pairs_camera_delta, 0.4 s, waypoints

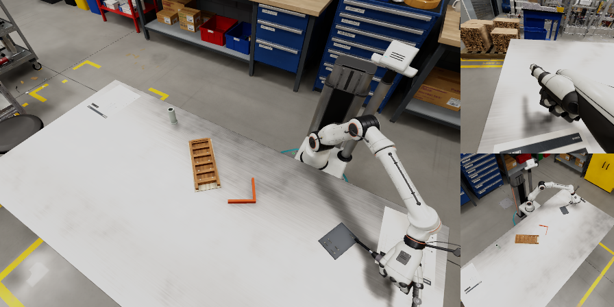R 655 515 955, 30 83 46, -83 47 -30, 0, tips 92 136 113, 31 53 86, 7 51 77, -17 52 68, -39 55 87. Base. Camera 1847, 0 -63 -78

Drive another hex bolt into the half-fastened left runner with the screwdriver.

position x=-2 y=-2 z=+4 rotation rx=+0.4 ry=-0.3 rz=+0.2 thumb thumb_x=+0 thumb_y=+0 thumb_z=+0 index index_x=+0 index_y=+4 index_z=-3 middle middle_x=+0 middle_y=+3 middle_z=+1 ring ring_x=+0 ring_y=+1 ring_z=-1 little little_x=-1 little_y=+2 little_z=-1 | base forward=+0 left=+0 turn_left=+0.0
